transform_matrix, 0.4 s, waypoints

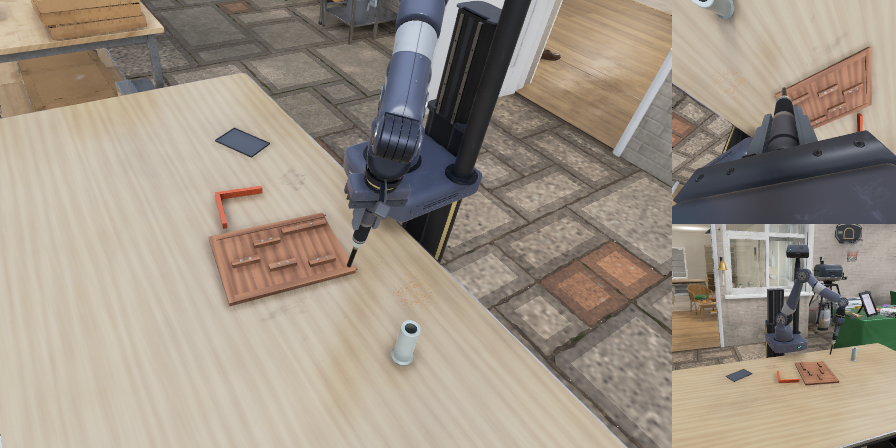R 369 283 998, 0 -18 -98, 94 -33 6, 30. Base. Camera 844 817 1641, -44 -59 -68, -84 54 8
matrix: 0.337 0.941 0.004 0.369 0.926 -0.331 -0.179 0.283 -0.167 0.064 -0.984 0.998; gripper: 0.030
base: 0.000 0.000 0.000

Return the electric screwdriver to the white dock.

matrix: 0.337 0.942 0.003 0.368 0.942 -0.337 -0.002 0.416 -0.001 0.004 -1.000 1.054; gripper: 0.001
